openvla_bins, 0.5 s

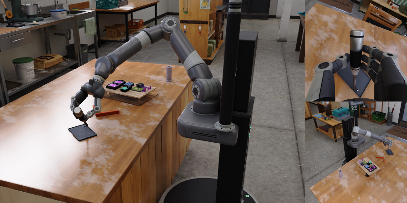R -335 60 1454, -35 87 -35, -93 -33 14, 27, tips 0 -27 175, 30 23 178, 0 24 178, -30 24 177. Base. Camera 751, -2 -92 -39

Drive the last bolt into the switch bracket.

119 158 118 179 154 143 22 128 128 128 128 128 128 128 128 128 128 128 128 128 128 128
